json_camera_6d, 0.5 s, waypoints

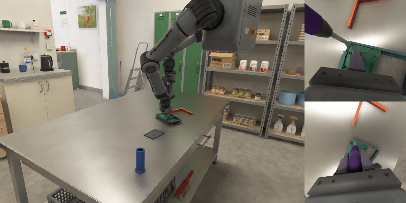R 119 -76 1482, -2 96 29, 92 14 -37, 34. L 107 89 1489, 11 52 85, 58 66 -48, 0. Base. Camera 561, 3 -96 -29
{"right": {"position": [0.119, -0.076, 1.482], "rotation": [0.393, -0.261, 0.882, 0.919, 0.135, -0.370], "gripper": 0.034}, "left": {"position": [0.107, 0.089, 1.489], "rotation": [0.806, -0.544, 0.232, 0.582, 0.657, -0.479], "gripper": 0.000}, "base": [0.000, 0.000, 0.000]}

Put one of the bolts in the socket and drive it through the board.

{"right": {"position": [0.119, -0.072, 1.483], "rotation": [0.394, -0.252, 0.884, 0.919, 0.136, -0.371], "gripper": 0.024}, "left": {"position": [0.107, 0.090, 1.490], "rotation": [0.804, -0.546, 0.236, 0.585, 0.652, -0.482], "gripper": 0.000}, "base": [0.000, 0.000, 0.001]}
